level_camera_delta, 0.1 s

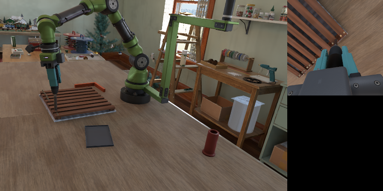R -323 315 886, 12 99 0, -2 1 -100, 31. Camera 476, 4 36 93, 99 -11 0

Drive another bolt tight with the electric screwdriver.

R500496500500500500469
